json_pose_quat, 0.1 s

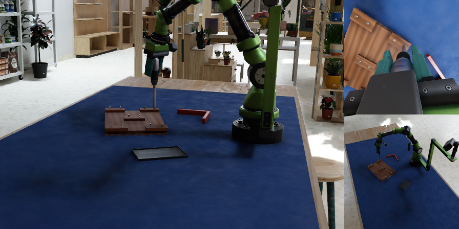R 424 -211 170, 22 -12 -97, -46 -89 1, 38. Camera -34 1545 434, 20 -95 -23, -98 -21 2
{"arm": {"position": [0.424, -0.211, 0.170], "rotation": [0.033, 0.964, -0.232, 0.124], "gripper": 0.038}}

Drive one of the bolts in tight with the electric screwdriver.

{"arm": {"position": [0.423, -0.211, 0.168], "rotation": [0.032, 0.964, -0.232, 0.126], "gripper": 0.000}}
